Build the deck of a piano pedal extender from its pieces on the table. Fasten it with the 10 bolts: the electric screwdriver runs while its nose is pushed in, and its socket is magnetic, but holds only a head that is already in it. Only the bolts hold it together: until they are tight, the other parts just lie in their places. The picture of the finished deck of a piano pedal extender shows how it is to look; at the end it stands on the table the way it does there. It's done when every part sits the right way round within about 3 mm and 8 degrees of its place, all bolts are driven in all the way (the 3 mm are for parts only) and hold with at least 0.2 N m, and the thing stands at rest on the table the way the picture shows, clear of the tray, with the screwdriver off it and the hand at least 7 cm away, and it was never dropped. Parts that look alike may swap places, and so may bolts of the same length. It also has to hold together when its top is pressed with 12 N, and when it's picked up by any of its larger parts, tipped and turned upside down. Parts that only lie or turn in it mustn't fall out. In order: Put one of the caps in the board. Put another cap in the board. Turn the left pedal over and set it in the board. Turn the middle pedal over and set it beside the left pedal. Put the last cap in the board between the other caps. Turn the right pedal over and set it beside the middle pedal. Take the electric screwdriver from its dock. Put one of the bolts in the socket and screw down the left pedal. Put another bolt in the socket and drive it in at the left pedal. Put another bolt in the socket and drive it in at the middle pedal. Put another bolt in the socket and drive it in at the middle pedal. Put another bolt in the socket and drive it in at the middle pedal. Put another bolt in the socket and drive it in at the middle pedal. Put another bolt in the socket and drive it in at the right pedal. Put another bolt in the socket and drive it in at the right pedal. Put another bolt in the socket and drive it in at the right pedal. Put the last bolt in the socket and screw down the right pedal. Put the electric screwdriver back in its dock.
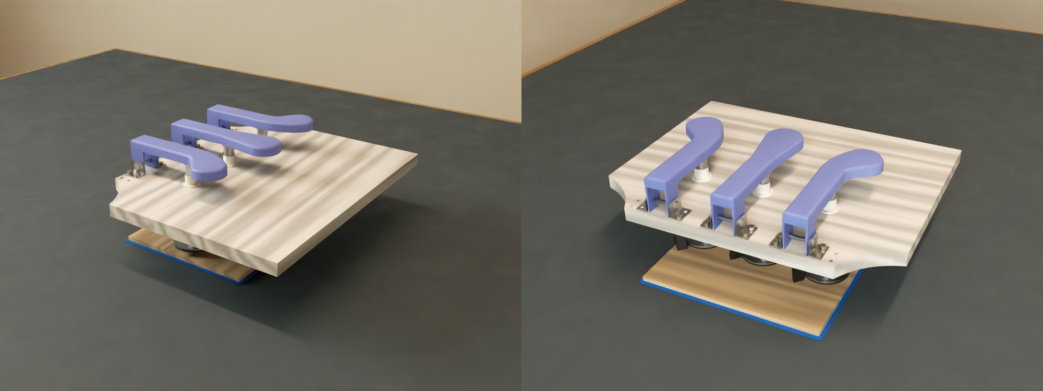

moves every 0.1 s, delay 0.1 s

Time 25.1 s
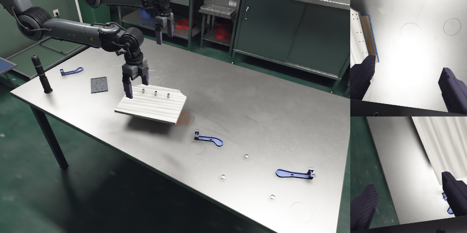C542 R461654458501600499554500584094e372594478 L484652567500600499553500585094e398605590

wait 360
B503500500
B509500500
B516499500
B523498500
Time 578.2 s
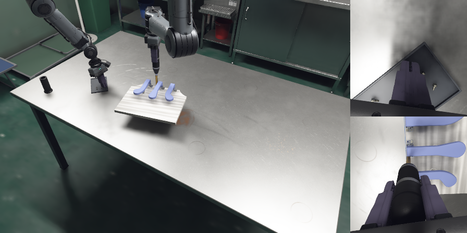C542 R474660533498600500484500401036e504595448 L397721559520597487444500417002e357593530

L500501499
R500499500
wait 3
R500500500
hold
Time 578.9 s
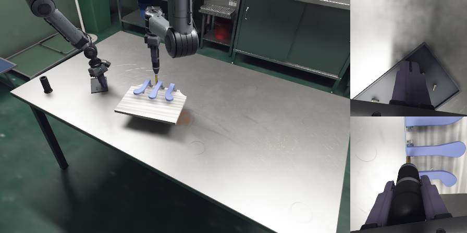C542 R473660534498600500484500401036e504595448 L397721559520597487444500417001e357593530

hold
R500501500
hold
hold
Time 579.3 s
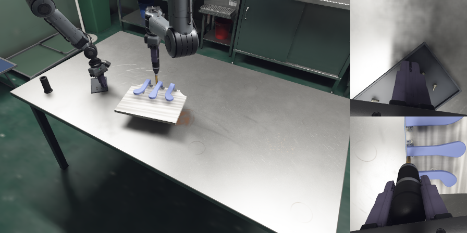C542 R473660534498600500484500401036e504596448 L397721559520597487444500417001e357593530

hold
hold
hold
hold
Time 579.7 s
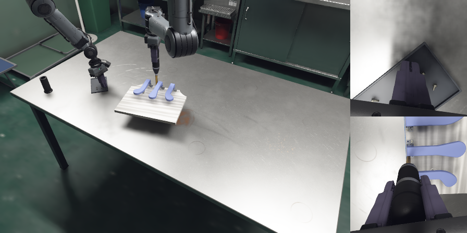C542 R473660534498600500484500401036e504595448 L397721559520597487444500417001e357593530

hold
hold
hold
hold
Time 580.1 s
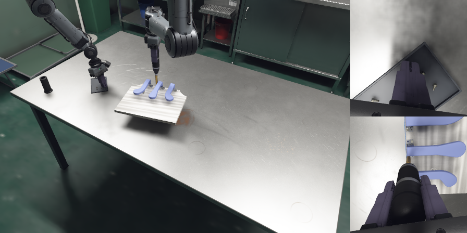C542 R473660534498600500484500401036e504595448 L397721559520597487444500417001e357593530

hold
hold
hold
hold
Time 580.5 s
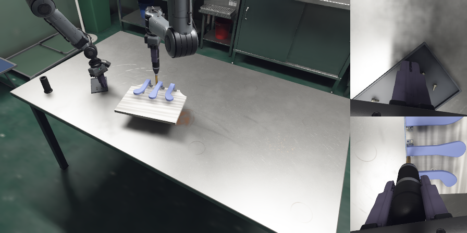C542 R473660534498600500484500401036e503595448 L397721559520597487444500417001e357593530

hold
R501501500
hold
hold
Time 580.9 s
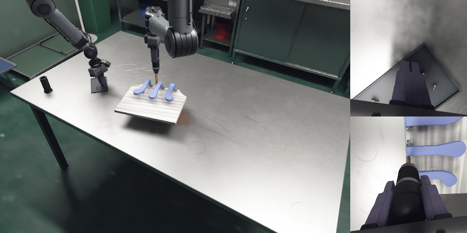C542 R473660534498600500484500401036e503595448 L397721559520597487444500417001e357593530

hold
hold
hold
hold
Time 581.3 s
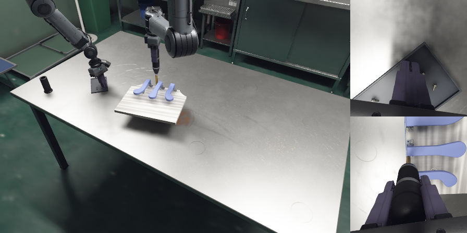C542 R474660534498600500484500401036e504595448 L397721559520597487444500417001e357593530

hold
hold
hold
hold
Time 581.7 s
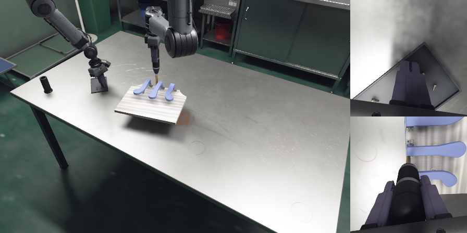C542 R474660534498600500484500401036e503595448 L397721559520597487444500417001e357593530

hold
hold
hold
hold
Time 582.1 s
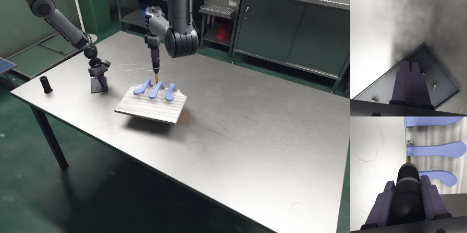C542 R474660534498600500484500401036e503595448 L397721559520597487444500417001e357593530

hold
hold
hold
hold
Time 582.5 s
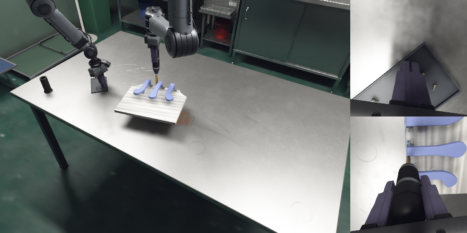C542 R474660534498600500484500401036e504595448 L397721559520597487444500417001e357593530

hold
hold
hold
hold
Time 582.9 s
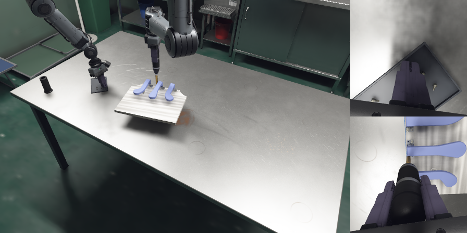C542 R474660534498600500484500401036e503595448 L397721559520597487444500417001e357593530

hold
hold
hold
hold
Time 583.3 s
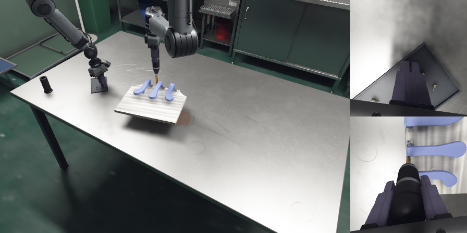C542 R474660534498600500484500401036e503595448 L397721559520597487444500417001e357593530

hold
hold
hold
hold
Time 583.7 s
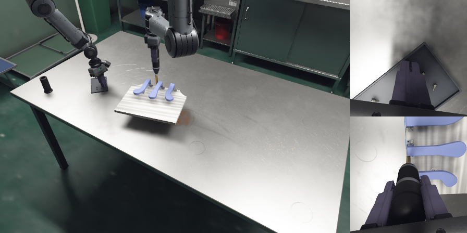C542 R474660534498600500484500401036e504595448 L397721559520597487444500417001e357593530

hold
hold
hold
hold
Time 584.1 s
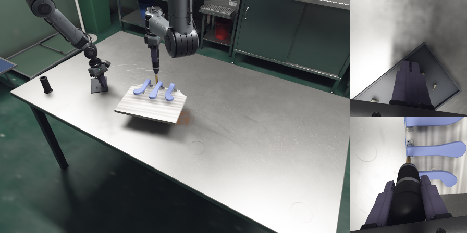C542 R474660534498600500484500401036e503595448 L397721559520597487444500417001e357593530

hold
hold
hold
hold
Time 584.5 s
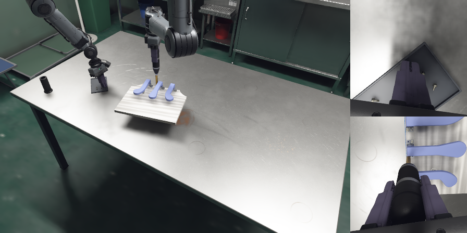C542 R474660534498600500484500401036e504595448 L397721559520597487444500417001e357593530

hold
hold
hold
hold
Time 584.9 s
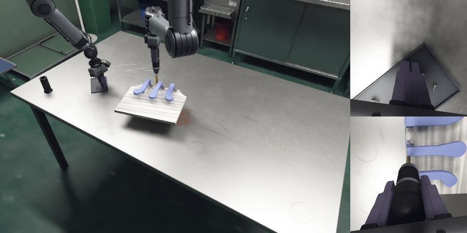C542 R474660534498600500484500401036e503595448 L397721559520597487444500417001e357593530

hold
hold
hold
hold
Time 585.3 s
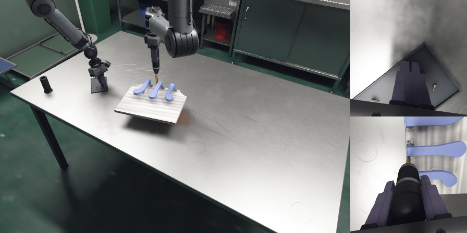C542 R474660534498600500484500401036e504595448 L397721559520597487444500417001e357593530

hold
hold
hold
hold
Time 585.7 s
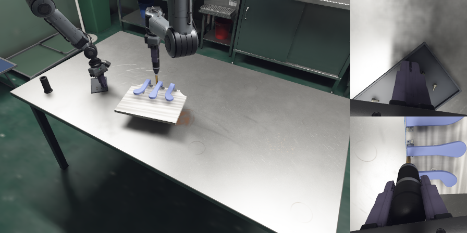C542 R474660534498600500484500401036e504595448 L397721559520597487444500417001e357593530

hold
hold
hold
hold
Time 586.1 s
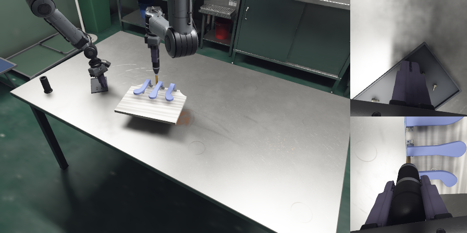C542 R474660534498600500484500401036e503595448 L397721559520597487444500417001e357593530

hold
hold
hold
hold
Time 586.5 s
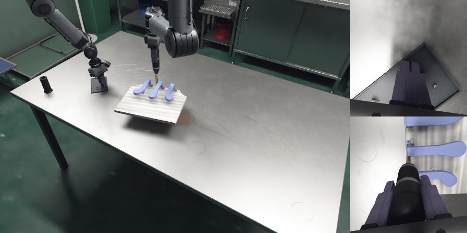C542 R474660534498600500484500401036e504595448 L397721559520597487444500417001e357593530

hold
hold
R501499500 L501489499500500499500
R501497500 L502474499501502499500e474491491
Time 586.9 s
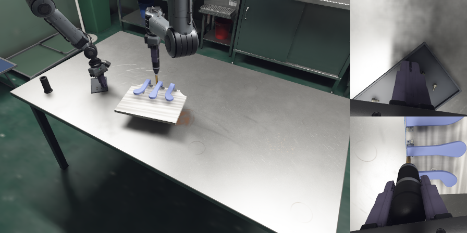C542 R474660534498600500484500401036e504596448 L397721558520597487444500417001e355593529

L511467500505512494500
L526467501510524487500
L538472499516532483500
L541478498520536482500
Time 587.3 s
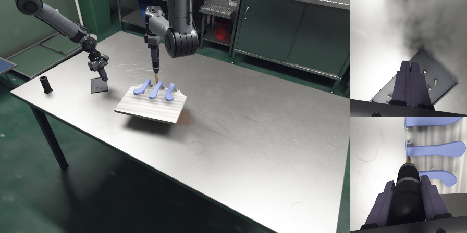C542 R474660534498600500484500401036e504595448 L405707558529595492426517435001e343588526

R500499499 L541481499522537483500
L541481501525536483500
R500500500 L541481501527534484500
L540480499529533486500
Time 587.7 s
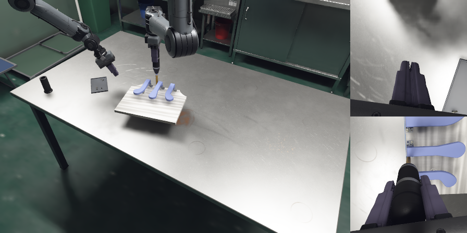C542 R474660534498600500484500401036e504595447 L422698557551586502414551494001e340586528

L541479500532532487500
L540479501534530488500e504501508
L540479500535528489500
L539479500537526490500
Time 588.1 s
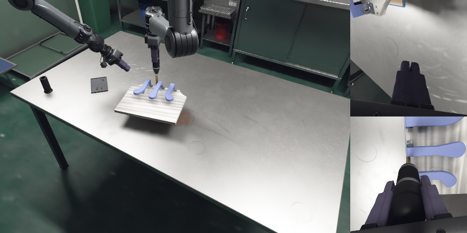C542 R474660533498600500484500401036e504595447 L437691556568573510433555550001e341586530

L540479499539524492500
R500500500 L540480499540522493500
L538488501532516495500
L535498504521510497500
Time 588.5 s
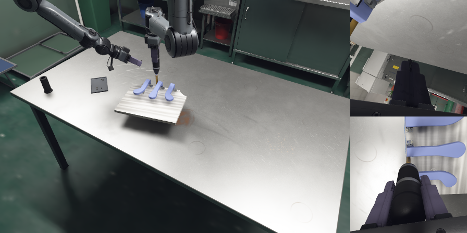C542 R474660533498600500484500401036e504595447 L454682556582554519466518592001e347588532

R501500500 L531506505511505498500
L525510505
L515508503
hold
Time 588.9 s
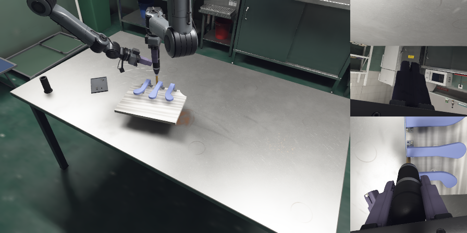C542 R474661533498600500484500401036e503595447 L468685558586546521476500597001e361594533

hold
hold
hold
hold
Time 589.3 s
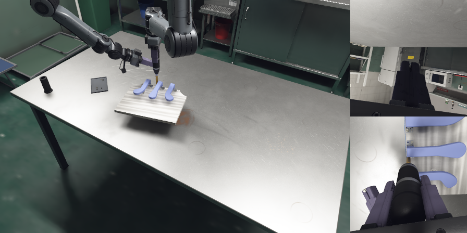C542 R474661533498600500484500401036e503595447 L468685558586547521476500597001e361594533

hold
hold
hold
hold
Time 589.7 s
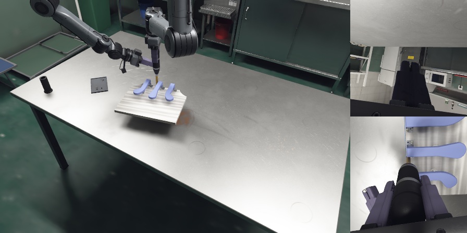C542 R474661533498600500484500401036e503595447 L468685558586547521476500597001e361594533

hold
hold
hold
hold
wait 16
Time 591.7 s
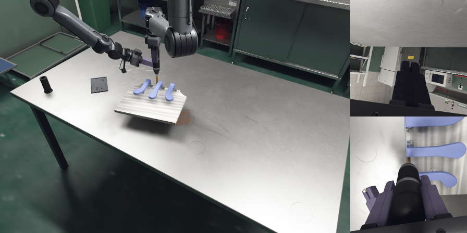C542 R474661533498600500484500401036e503595447 L468685558586547521476500597001e361594533

hold
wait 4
R500500500
hold
R500500500
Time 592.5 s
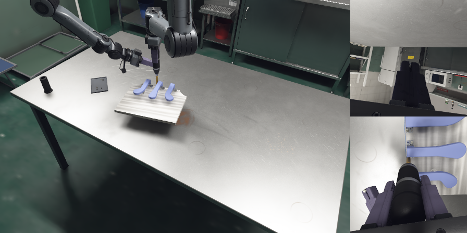C542 R474661533498600500484500401036e503595447 L468685558586547521476500597001e361594533

R501500500
hold
hold
R500499502
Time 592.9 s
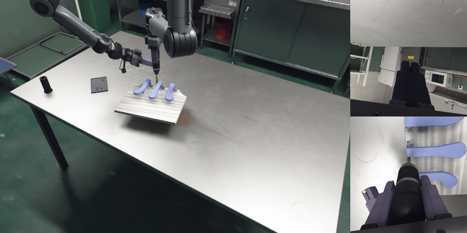C542 R474661533497600500484500401036e502595447 L468685558586547521476500597001e361594533

R498499503
R498499503
hold
R500499499
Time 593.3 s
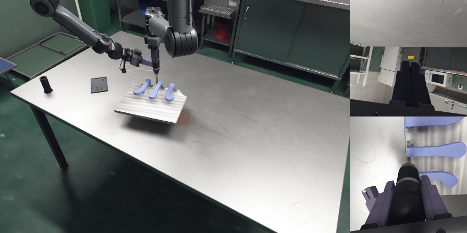C542 R474661534498600499484499401036e503596449 L468685558586547521476500597001e361594533

R500499497
R500499497
hold
R501499501
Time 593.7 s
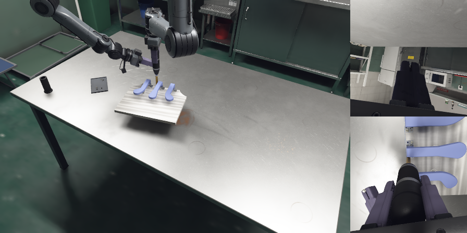C542 R474661533498600501484501401036e504595447 L468685558586547521476500597001e361594533

R502499503
hold
hold
R499500500
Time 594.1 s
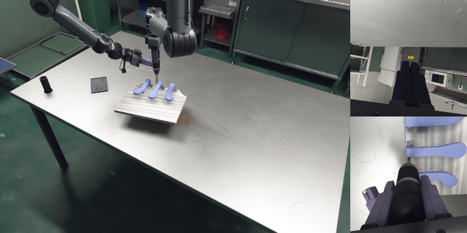C542 R474661534497600500484499401036e502595448 L468685558586547521476500597001e361594533

R499499500
hold
hold
hold
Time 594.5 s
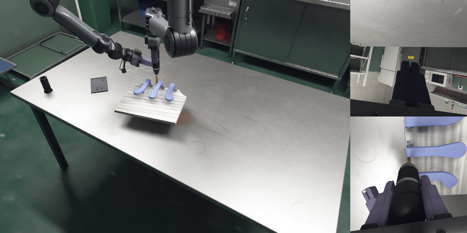C542 R474661534498600500484500401036e503595448 L468685558586547521476500597001e361594533

hold
hold
hold
R500499500
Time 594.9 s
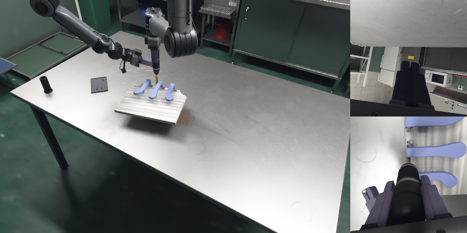C542 R474661534498600500484500401036e503595448 L468685558586547521476500597001e361594533

hold
hold
hold
hold
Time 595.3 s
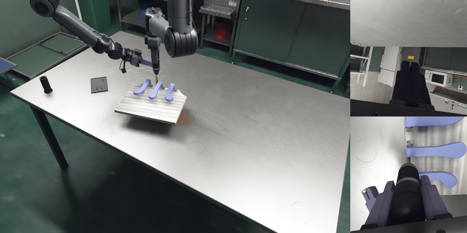C542 R474661533498600500484500401036e503595448 L468685558586547521476500597001e361594533

hold
hold
hold
hold
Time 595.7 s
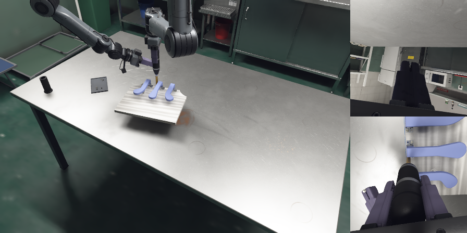C542 R474661534498600500484500401036e503595448 L468685558586547521476500597001e361594533

hold
hold
hold
hold
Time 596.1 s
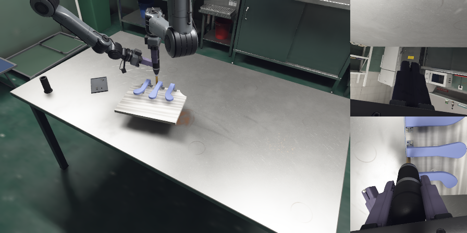C542 R474661534498600500484500401036e503595448 L468685558586547521476500597001e361594533

hold
hold
hold
hold
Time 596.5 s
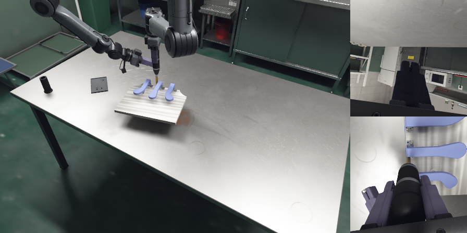C542 R474661534498600500484500401036e503595448 L468685558586547521476500597001e361594533

R501499500
R502499501
R502499501
hold
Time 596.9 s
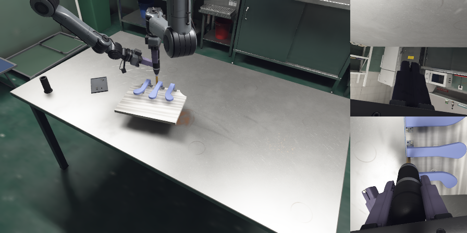C542 R474661534497600500484500401036e502595447 L468685558586547521476500597001e361594533

R499499501
R496500501
hold
R498500500
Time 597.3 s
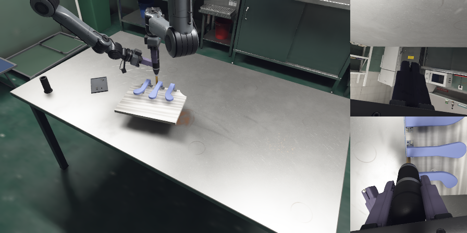C542 R473661534499600500484499401036e504595449 L469685558586547521476500597001e361594533

R500500499
R502500498
R502499498
hold
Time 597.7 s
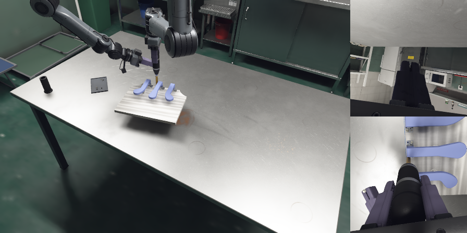C542 R474661533498600501484500401036e503595447 L468685558586547521476500597001e361594533

R500499501
R500499504
R499499504
hold
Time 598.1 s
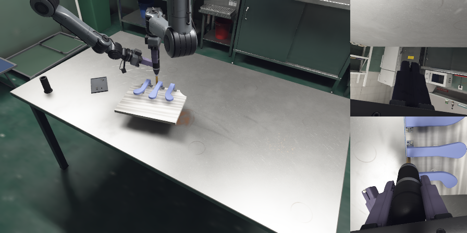C542 R474661534498600499484499401036e503595448 L468685558586547521476500597001e361594533

R499499499
R499499497
R499499497
R499499498
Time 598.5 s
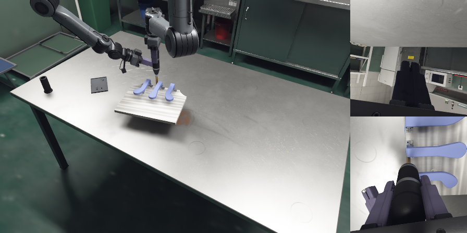C542 R474661533498600501484500401036e504595447 L469685558586547521476500597001e361594533

R500499500
R503500502
hold
R502500501
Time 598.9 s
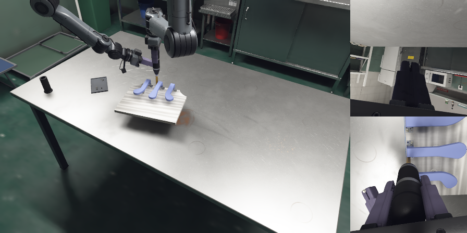C542 R474661534497600500484500401036e503595447 L468685558586547521476500597001e361594533

R500499501
R499499501
hold
hold
